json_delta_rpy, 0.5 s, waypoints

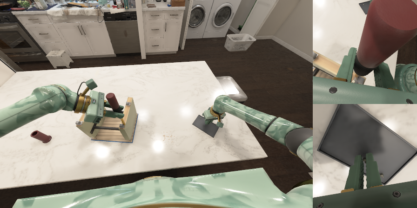R 428 -379 27, 1 0 -100, -2 100 0, 7. L 386 113 295, 10 -77 -63, -99 -13 0, 29. Base. Camera 116 -8 680, 61 -6 -79, -11 -99 0

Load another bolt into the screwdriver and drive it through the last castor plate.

{"right": {"position": {"x": -4.0, "y": 3.4, "z": -9.8}, "rotation": {"roll": 0.0, "pitch": 0.1, "yaw": -1.1}}, "left": {"position": {"x": -0.5, "y": -0.9, "z": -4.2}, "rotation": {"roll": -0.1, "pitch": 0.2, "yaw": -0.1}, "grip": 0.00}}
